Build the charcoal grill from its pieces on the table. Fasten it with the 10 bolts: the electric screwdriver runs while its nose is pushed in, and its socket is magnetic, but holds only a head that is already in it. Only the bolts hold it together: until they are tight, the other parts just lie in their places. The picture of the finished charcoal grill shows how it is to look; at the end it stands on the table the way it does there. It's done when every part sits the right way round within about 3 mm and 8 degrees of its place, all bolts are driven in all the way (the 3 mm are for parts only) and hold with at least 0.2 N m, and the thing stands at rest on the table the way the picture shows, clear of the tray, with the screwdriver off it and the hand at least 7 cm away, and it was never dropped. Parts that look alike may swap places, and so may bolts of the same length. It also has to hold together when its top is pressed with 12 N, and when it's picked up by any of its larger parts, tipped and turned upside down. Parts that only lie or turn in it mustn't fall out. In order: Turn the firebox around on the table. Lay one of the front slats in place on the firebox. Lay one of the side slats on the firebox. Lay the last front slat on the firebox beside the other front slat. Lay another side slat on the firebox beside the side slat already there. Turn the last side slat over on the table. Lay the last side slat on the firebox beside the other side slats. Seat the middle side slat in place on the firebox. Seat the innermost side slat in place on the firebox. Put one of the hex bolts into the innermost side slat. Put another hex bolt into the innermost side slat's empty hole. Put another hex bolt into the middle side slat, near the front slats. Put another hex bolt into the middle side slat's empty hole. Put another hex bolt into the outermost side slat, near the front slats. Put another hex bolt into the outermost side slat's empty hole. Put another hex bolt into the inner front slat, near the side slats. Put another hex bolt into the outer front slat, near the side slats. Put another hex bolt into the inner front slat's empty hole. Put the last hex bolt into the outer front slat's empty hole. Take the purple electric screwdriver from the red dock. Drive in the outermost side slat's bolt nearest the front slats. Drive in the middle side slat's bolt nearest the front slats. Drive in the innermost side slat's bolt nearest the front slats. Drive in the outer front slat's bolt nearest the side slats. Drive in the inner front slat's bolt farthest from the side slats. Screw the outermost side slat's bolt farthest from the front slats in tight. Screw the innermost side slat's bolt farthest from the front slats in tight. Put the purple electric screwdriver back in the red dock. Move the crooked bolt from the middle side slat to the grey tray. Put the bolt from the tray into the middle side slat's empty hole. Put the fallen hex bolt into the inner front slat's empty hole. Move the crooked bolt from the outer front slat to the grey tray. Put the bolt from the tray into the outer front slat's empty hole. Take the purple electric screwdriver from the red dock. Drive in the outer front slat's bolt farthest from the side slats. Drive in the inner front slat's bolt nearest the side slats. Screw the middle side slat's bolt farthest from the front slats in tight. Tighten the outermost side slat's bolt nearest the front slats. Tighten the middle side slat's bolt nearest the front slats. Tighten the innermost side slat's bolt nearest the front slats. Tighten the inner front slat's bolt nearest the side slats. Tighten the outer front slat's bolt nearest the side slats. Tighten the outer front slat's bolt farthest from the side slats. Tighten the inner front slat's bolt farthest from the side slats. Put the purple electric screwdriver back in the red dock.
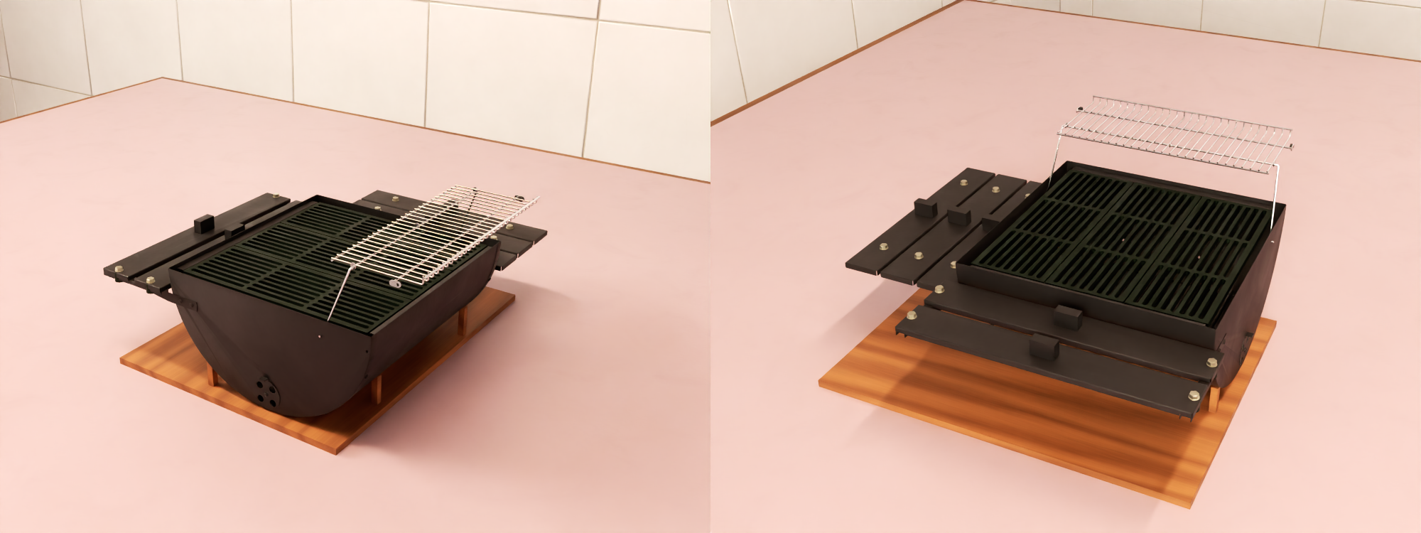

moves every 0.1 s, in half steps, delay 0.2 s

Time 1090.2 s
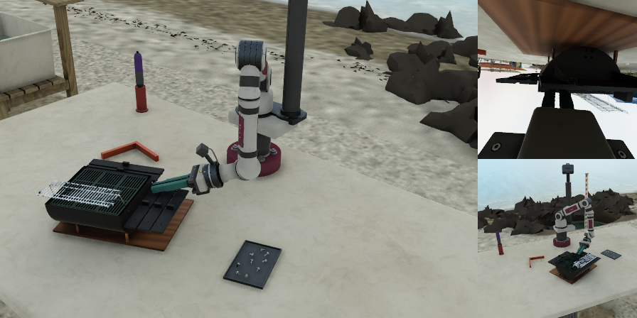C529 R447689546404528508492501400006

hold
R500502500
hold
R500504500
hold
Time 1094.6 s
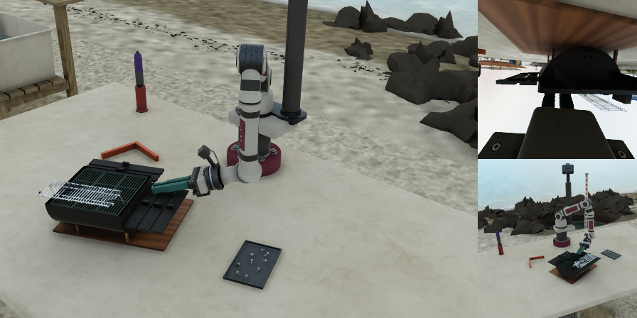C529 R447689546404526508492499400006

hold
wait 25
R499500502500500500514
hold
R499500502500500500512
hold
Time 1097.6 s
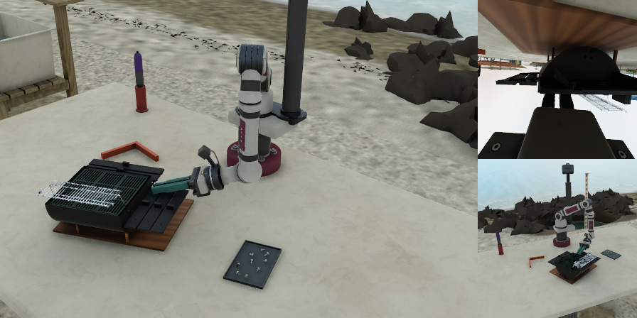C529 R447689546404526508492499400012

R500498500
R500496500
R500494500
hold
hold
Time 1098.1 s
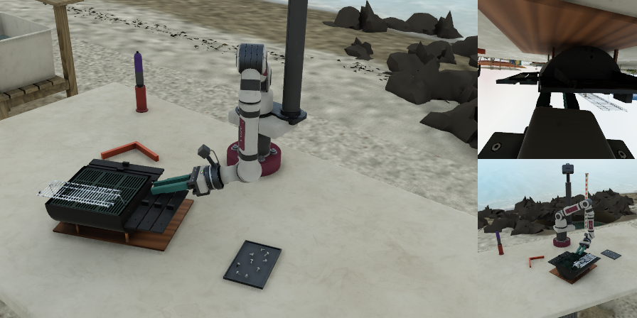C529 R447689547404526508492499400018

hold
hold
hold
hold
hold
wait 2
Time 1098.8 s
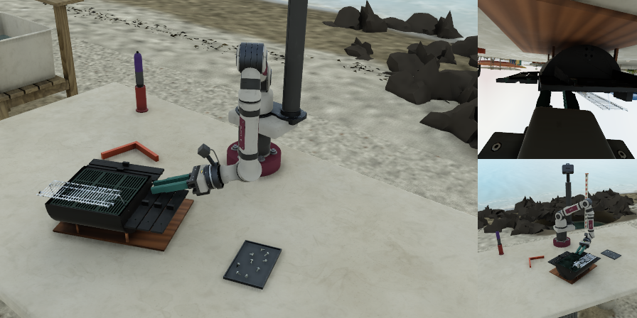C529 R447688547404526508492499400018

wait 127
R500486500
R501470498500502500500
R515456489490512497500
R532452474474524494500
R549468460461536491500
R561494449452546489497
R567514444449550486500
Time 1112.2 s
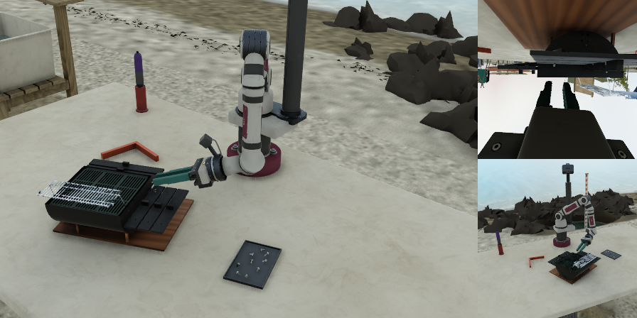C529 R451680544406530513483490402018

R569522443447550485500
R569526443447550482497
R569528443446550481500
R570528441447550479500
R571526439450550479500
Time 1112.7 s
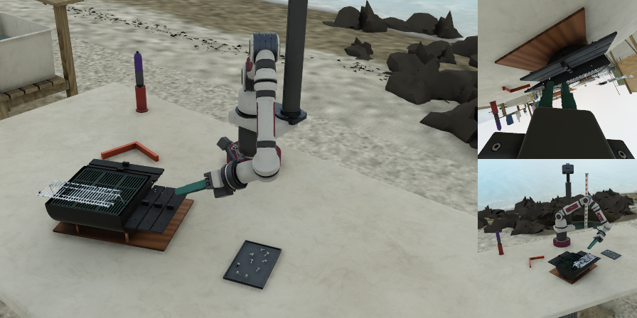C529 R470683528424555535437454437012

R572526438451552478500
R572526438450552476500
R572526435449552473503
R572526432451552472500
R574526429453552469497
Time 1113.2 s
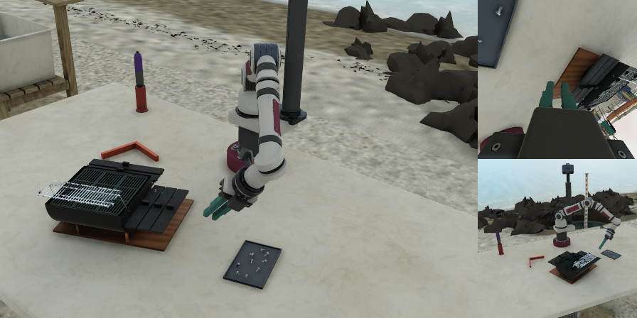C529 R490690512454583532412453496012

R574524429456552466500
R573528431457550464500
R569534435461546465500
R548534454471534473500
R522532477484518484500
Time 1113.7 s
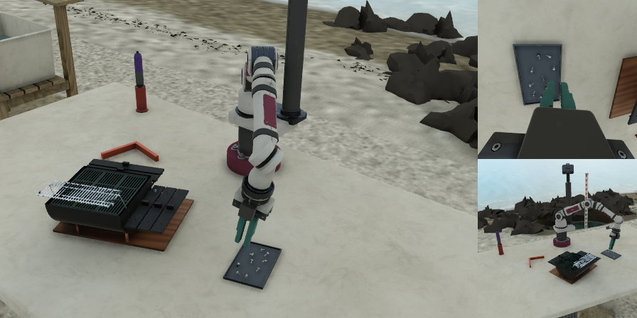C529 R510697494490599509414487550010

R505522491
R500512497
R500504500498500499500
hold
hold
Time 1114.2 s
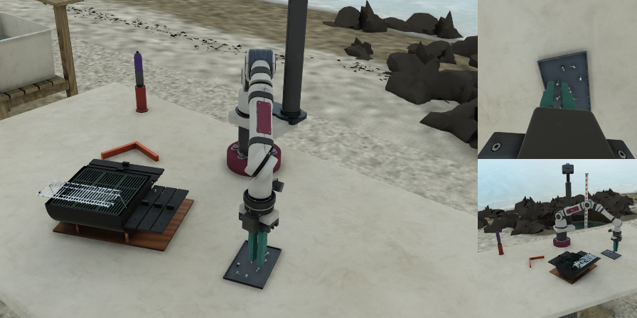C529 R514702489500600500420501560010

hold
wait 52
R502506504
R505512509
R510520513500498500500
R512526517
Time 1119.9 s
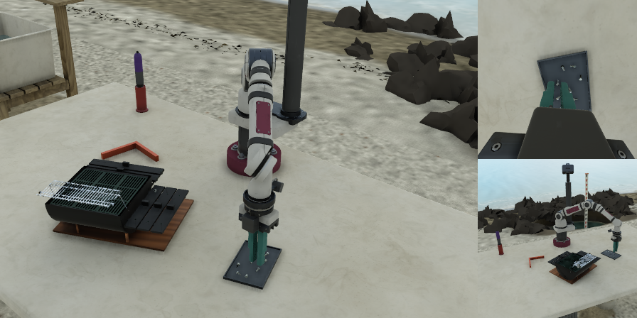C529 R514703489501600499420501560010

R510526513
R503522505
R499516502
R500508500
R500502500
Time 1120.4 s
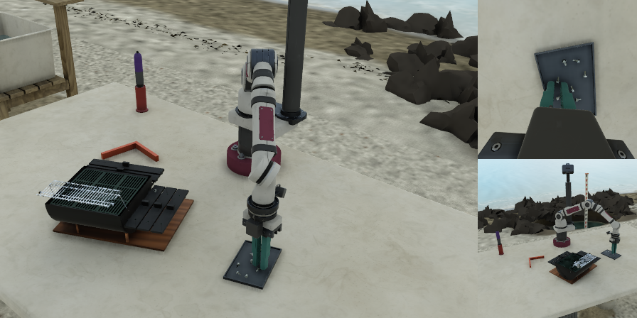C529 R516709492501600499420501560010

hold
hold
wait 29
R500502500
R500504500500500500497
R500502500500500500507
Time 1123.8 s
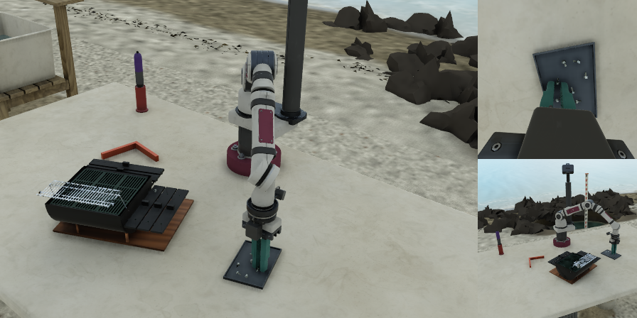C529 R516710492501600499420501560010

R500500500500500500507
R500500500500500500507
hold
hold
hold
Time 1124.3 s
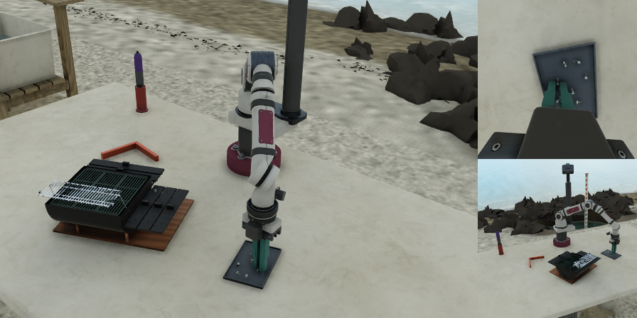C529 R516710492501600499420501560006

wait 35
R500498500
R497484500502498501500
R490468502503492503500
R467458512511474512500
R441456521521456522500
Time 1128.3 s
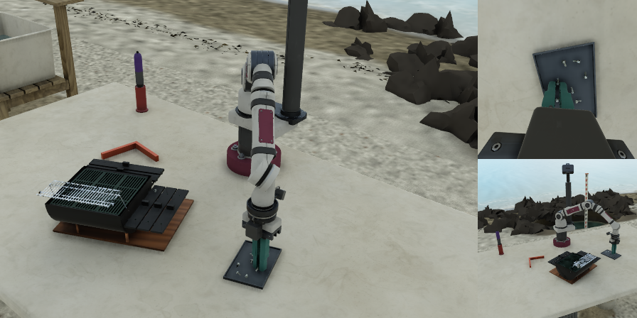C529 R516708492500600500419500558006

R427460525527446527500
R420466527530440530500
R417470527534440531500
R417470527537440531500
R417468527541442529500
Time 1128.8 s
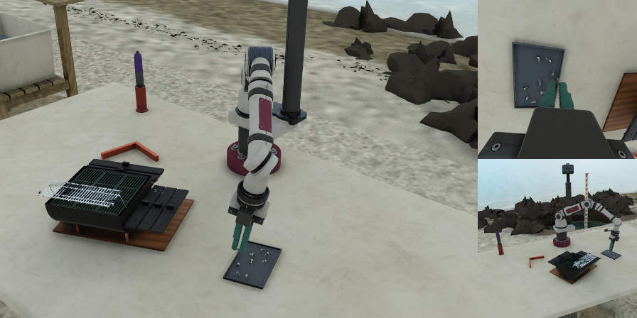C529 R501698497481597513405478522006

R416466526544442529500
R413466526547446528500
R414466525548448527500
R413464526551450527500
R413464526552452528500
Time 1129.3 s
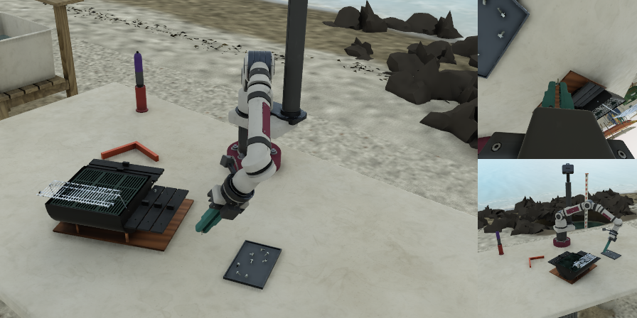C529 R477689505445579528420459456006

R413464524555454528500
R414466522558456527500
R411474525559460529500
R414484525558464527500
R431512518546474523500
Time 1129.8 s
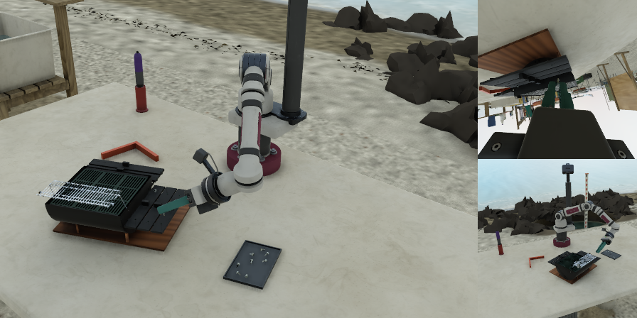C529 R453679512418548530456478413006

R451538512531482516500
R474544507516490508500
R490536502
R497522500500498500500
R500508500
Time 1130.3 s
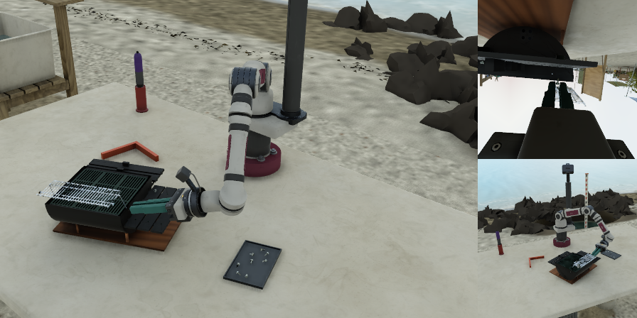C529 R440684515407527526473501404006

hold
hold
hold
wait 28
R500502500499502502500
R500502500498502506500
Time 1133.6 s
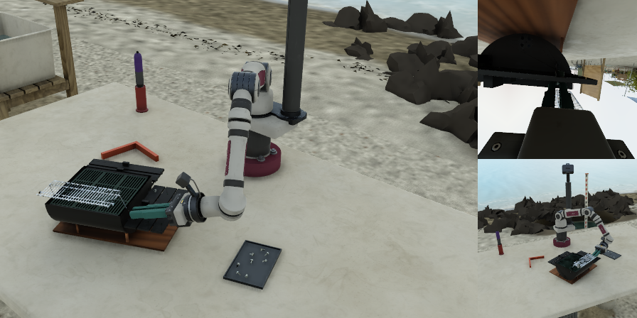C529 R439687515407527525474501403006

R500502503
hold
R502502501
hold
R500504500
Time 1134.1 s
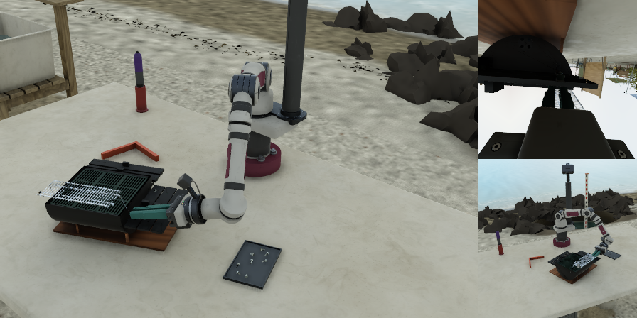C529 R440687516406525526473499404006

R500504500
R500504500
R502504501
hold
R500502500
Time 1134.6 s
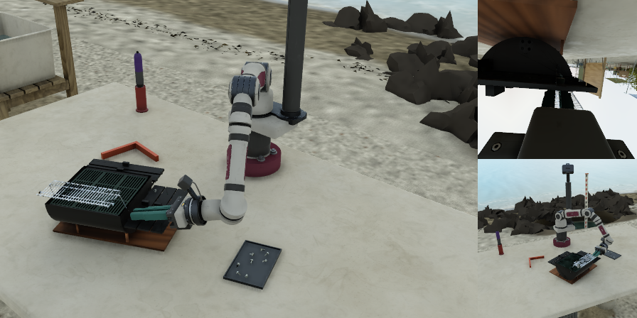C529 R440688516406525526473499404006

hold
hold
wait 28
R500500500503500497500
R500500500502498494500
R500500500502498494500
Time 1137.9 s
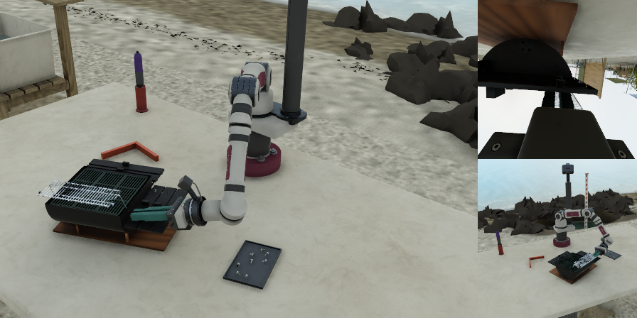C529 R440689516407525526474500404006

hold
R498500499
hold
R500502500
R500504500
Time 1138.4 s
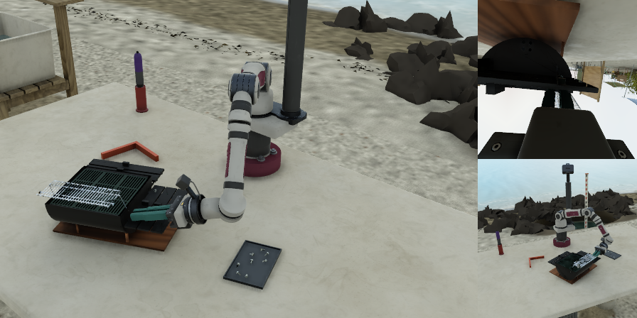C529 R440689516407527525474502403006

R500504500
hold
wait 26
R500502500500500500515
hold
R500500500500500500512
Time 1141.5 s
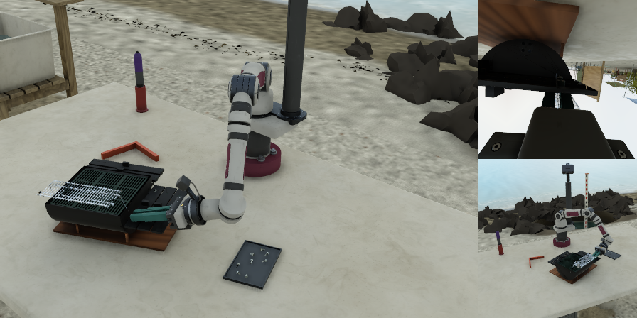C529 R440689516407527525474502403006

R500498500
R500496500
R500496500
R500496500
R500496500
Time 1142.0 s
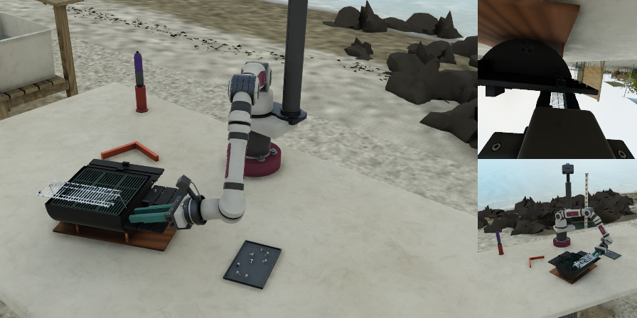C529 R440689516407527525474502403018

hold
hold
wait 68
R503498500501500498500
R508486499501500496500
R524476499505502488500
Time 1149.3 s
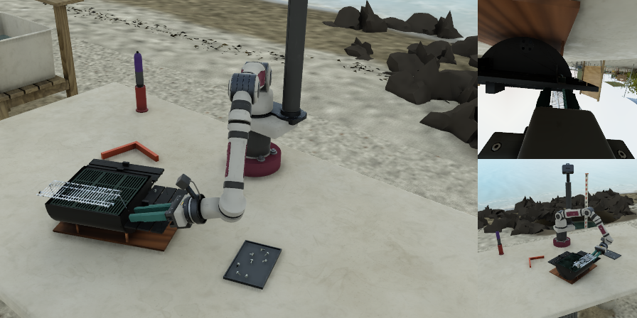C529 R440688516407527525474502403018

R555482499510502469500
R587494499516502453500
R608504496517498442500
R614512494514496436497
R617514493508492434500
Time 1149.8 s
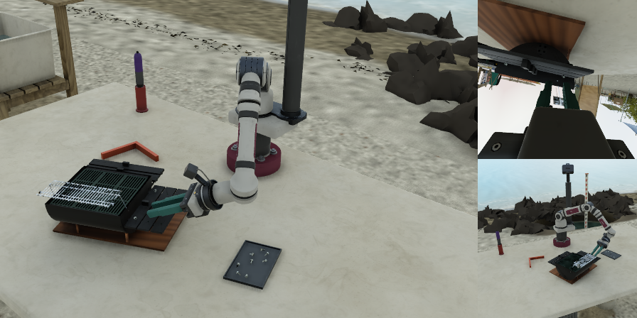C529 R457685515419551529478519404018

R620514493504490436500
R623512490498488436497
R621510489493486437500
R621508489489484439500
R621508489483484442500
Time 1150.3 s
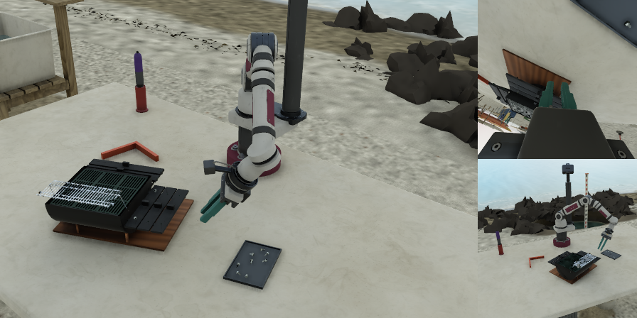C529 R488688513455586523503527404012

R620516488478484445500
R611526486476486451500
R584542489481490463503
R554554495488494474500
R525550498
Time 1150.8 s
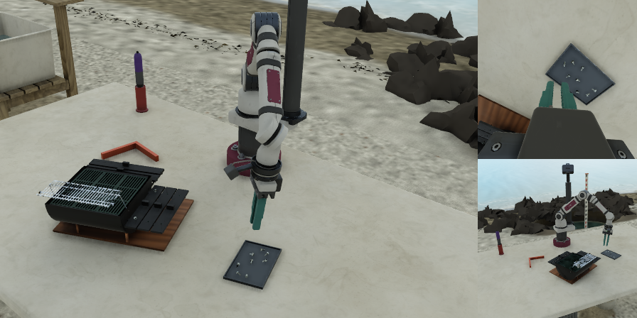C529 R515693511492600505523507403012

R508538499497498495497
hold
R500506500500500497497
hold
hold
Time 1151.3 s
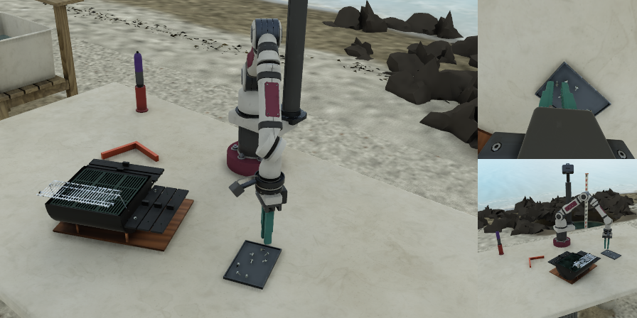C529 R519703510500600501526501403010

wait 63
R497502500
R493508499
R488514498500502500500
R483520496
R480526496499502502500
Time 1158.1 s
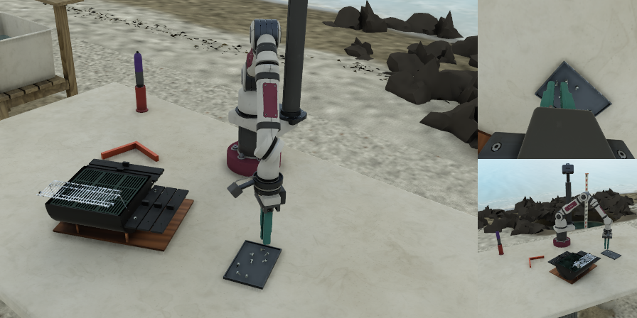C529 R518704510501600501526501403010

R487524497
R496518499500502500500
R498512499
R500506500
R500502500
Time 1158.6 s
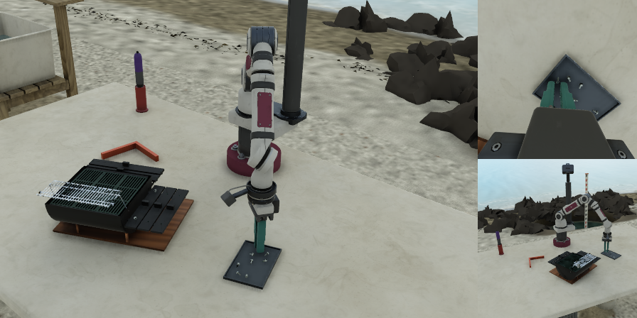C529 R515709509500600501524501403010

hold
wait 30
R500502500
R500502500500500500497
R500502500
hold
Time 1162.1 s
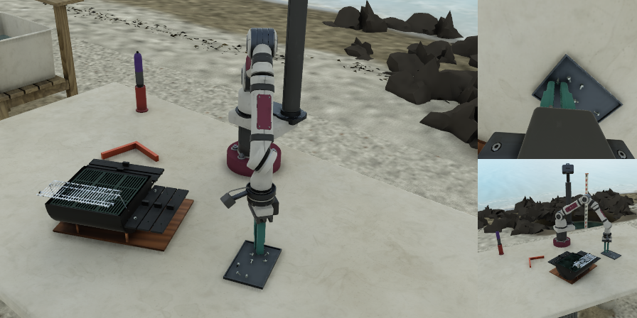C529 R515710509500600501524501403010

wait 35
R500498500
R500486500
R496468502502500501500
R485448508506504508500
R469436521514510514500
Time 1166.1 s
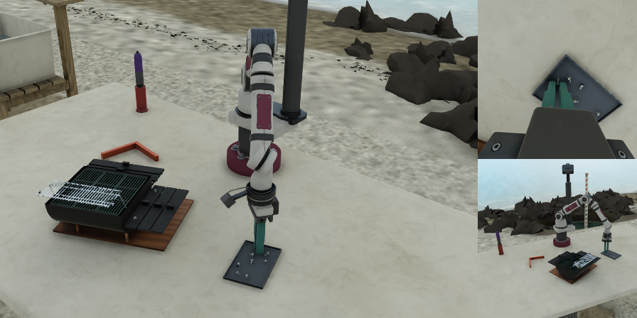C529 R515709509500600501524501403006

R445440535525516526500
R423450548535522539500
R411464556537526549500
R409474560534528557500
R406476560528526563500
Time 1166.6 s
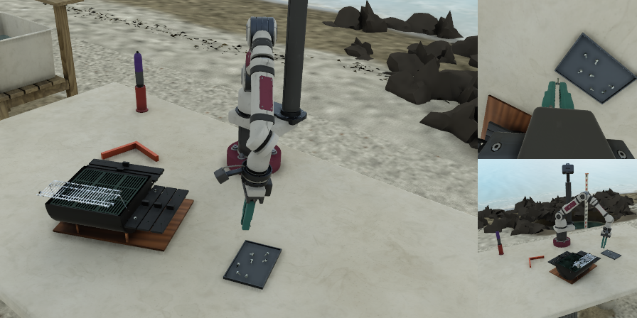C529 R502693518480596521508523403006

R405476558520522566500
R407476555512518570500
R410474552505514572500
R412474549498510574500
R415476546492504572500
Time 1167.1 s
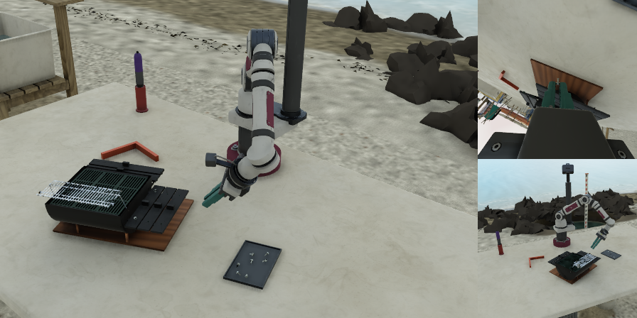C529 R480688531444571544474535410006

R419486542488498565500
R428500536485496555500
R454514524491496536500
R478520511497498516500
R493516502499500504500
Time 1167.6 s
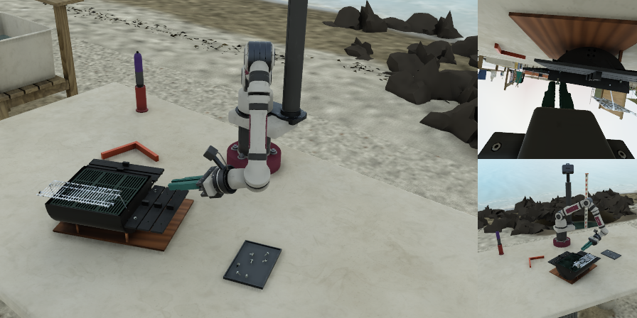C529 R457684544414530541457503410006

R499506502
hold
hold
hold
hold
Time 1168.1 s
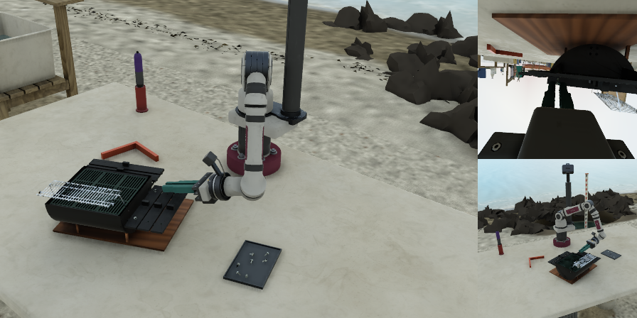C529 R456687544413527541458501409006

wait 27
R500502500500500497500
R500504500499498494500
R500504500498498496500
R499504502
R499504502
hold
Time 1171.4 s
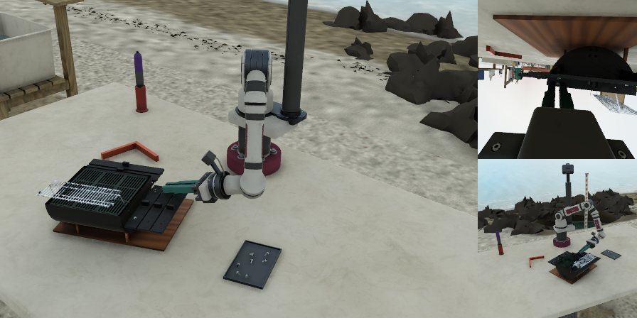C529 R456687544413530540459501409006

R500504500
R500504500
R500504500
R500504500
hold
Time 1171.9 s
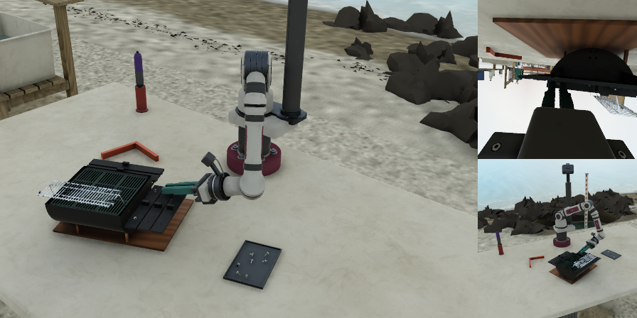C529 R455688545413530540458501409006

hold
hold
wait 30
R500500500500500497500
R500502500
hold
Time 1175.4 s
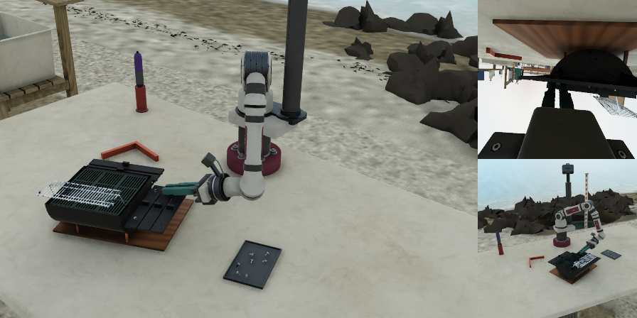C529 R456689545414530540459502409006

hold
hold
R500502500
hold
R500502500
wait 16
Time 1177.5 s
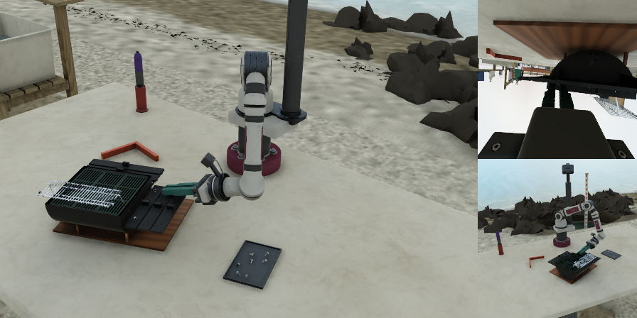C529 R456689545414531540458502409006

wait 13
R500500500503500500500
R500498500
R501498498
hold
hold
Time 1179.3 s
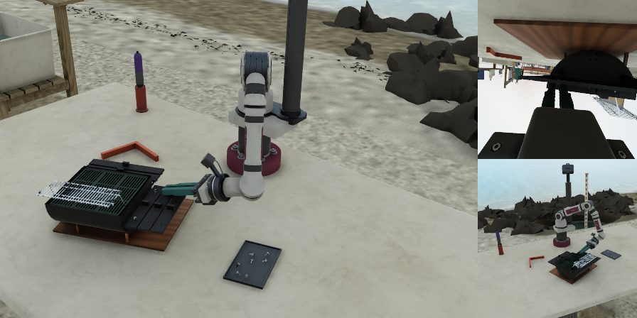C529 R456689545414530540458503409006

hold
R500502500
hold
R500502500
hold
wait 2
